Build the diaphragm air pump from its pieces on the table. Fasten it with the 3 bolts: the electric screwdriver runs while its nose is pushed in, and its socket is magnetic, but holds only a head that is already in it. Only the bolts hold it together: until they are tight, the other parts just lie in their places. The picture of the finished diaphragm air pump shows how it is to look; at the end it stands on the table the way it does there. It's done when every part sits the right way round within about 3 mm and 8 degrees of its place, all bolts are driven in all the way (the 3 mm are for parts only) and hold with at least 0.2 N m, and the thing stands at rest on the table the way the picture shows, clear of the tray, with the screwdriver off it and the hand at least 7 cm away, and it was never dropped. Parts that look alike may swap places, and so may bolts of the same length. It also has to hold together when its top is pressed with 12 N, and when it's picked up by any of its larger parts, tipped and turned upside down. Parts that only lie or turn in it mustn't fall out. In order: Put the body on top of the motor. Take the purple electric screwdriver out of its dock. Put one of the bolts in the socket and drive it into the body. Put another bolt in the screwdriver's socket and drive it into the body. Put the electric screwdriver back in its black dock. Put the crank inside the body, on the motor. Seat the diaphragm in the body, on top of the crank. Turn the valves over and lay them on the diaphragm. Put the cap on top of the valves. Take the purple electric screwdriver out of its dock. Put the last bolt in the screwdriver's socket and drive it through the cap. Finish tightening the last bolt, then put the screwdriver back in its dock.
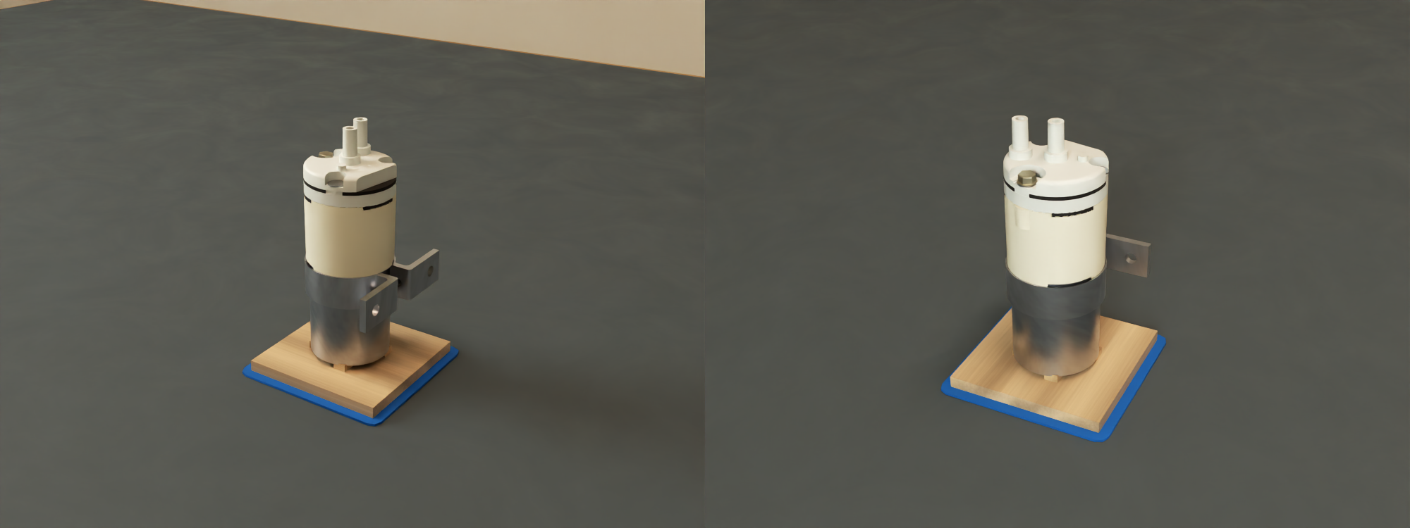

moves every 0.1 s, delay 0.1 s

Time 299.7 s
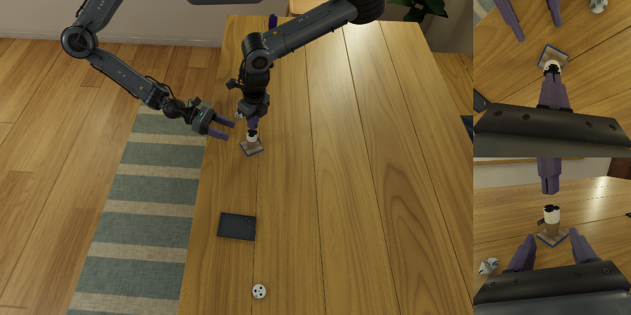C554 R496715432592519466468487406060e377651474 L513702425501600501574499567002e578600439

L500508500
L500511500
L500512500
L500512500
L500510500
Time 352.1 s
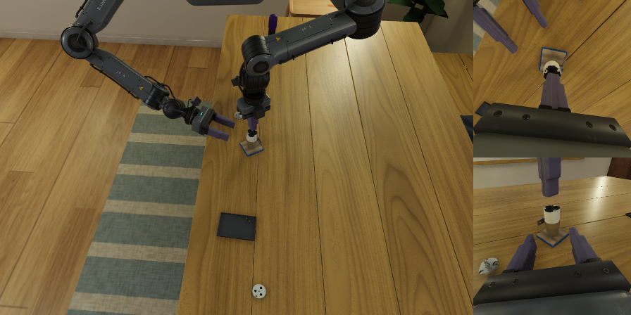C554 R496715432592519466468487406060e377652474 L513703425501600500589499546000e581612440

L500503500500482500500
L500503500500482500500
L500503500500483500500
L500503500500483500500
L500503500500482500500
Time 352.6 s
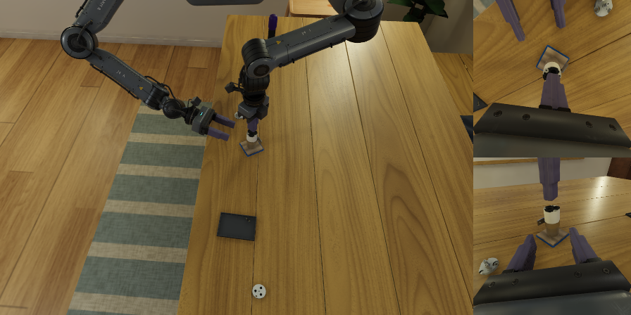C554 R496715432592519466468487406060e377652474 L513705425501600501568499573000e581615441

L501503500500482500500
L500503500500482500500
L500503499499482500500
L500503500499483500500
L500503500500483500500
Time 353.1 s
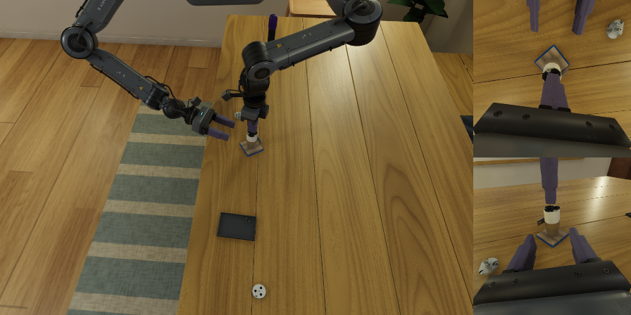C554 R496715432592519466468487406060e377652474 L513706425501600501538499592000e581618441

L500503500500483500500
L500502500500486500500
L500502500500490500500
hold
L500500500500499500500
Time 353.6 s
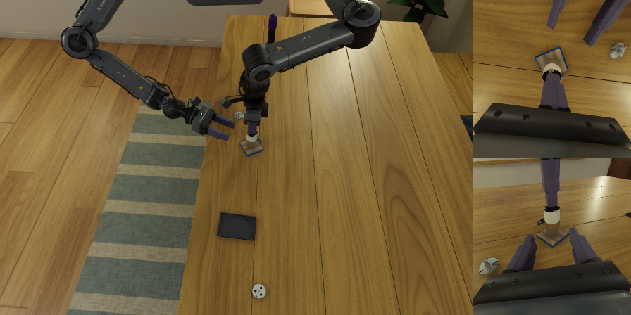C554 R496715432592519466468487406060e377652474 L513708425500600501511499599000e581620442

hold
hold
Le501506502
hold
L500502500
L500503500
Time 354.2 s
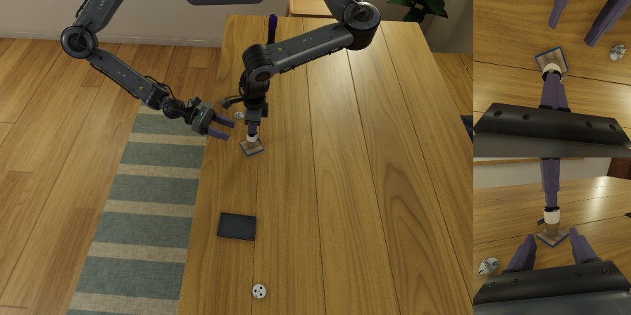C554 R496715432592520466468487406060e377652474 L513708425500600501511499599000e581622442

L500503501
L500503500
L500503500
L499502500
L500502500
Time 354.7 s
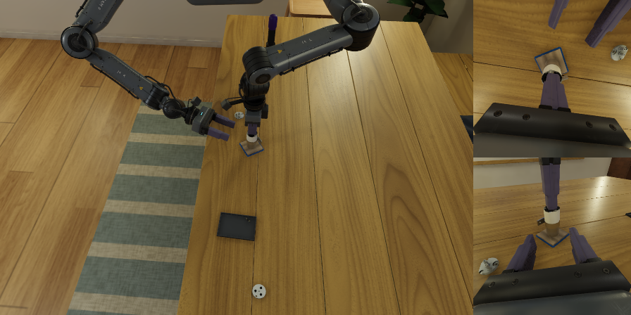C554 R496715432592519466468487406060e377652474 L514709425500600501510499599000e581622442

hold
L500503500
hold
L500504500
hold
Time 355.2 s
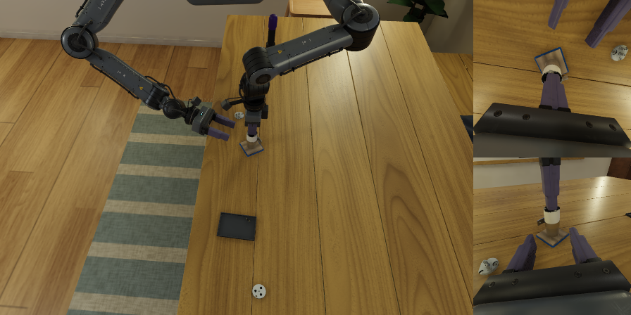C554 R496715432592519466468487406060e377652474 L513710425500600501511499599000e581623442

hold
hold
hold
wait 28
L500504500500499500500
hold
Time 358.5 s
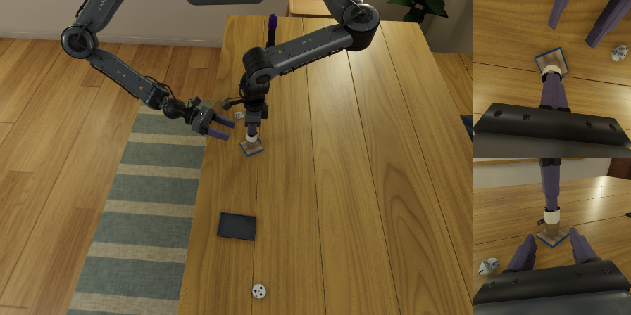C554 R496715432592519466468487406060e377652474 L513710425500600501511499599000e581623442

L500504500500498500500
hold
L500504500500498499500
hold
L500504500500499500500
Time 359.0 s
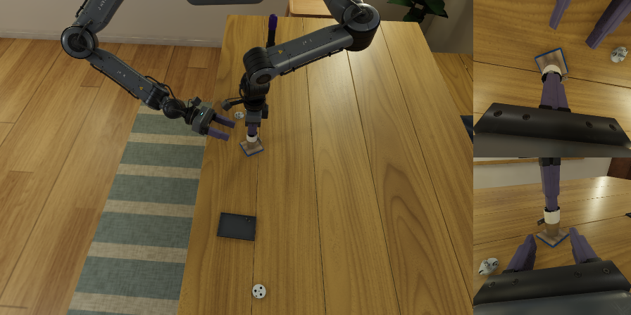C554 R496715432592519466468487406060e377652474 L513710425500600501508499600000e581623443

L500504500500499500500
hold
hold
hold
Le499508502
hold
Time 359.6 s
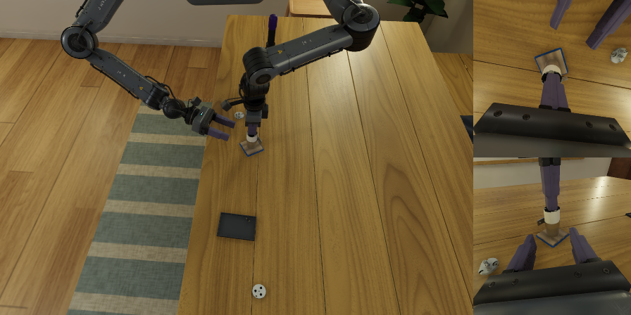C554 R496715432592519466468487406060e377652474 L513710425500600501507499600000e581623443

hold
hold
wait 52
L499504501
hold
hold
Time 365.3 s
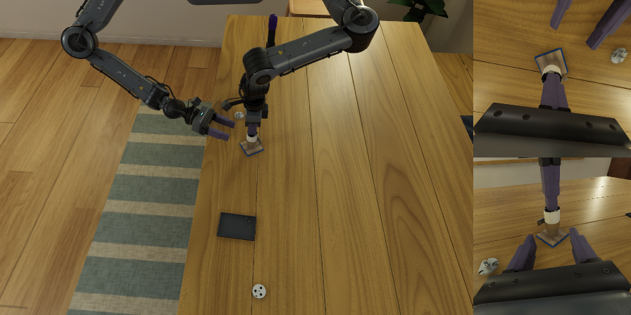C554 R496715432592519466468487406060e377651474 L513710425500600501507499600000e581624443

L499505501
hold
hold
L499505502
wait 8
L499505501
hold
hold
L500505501
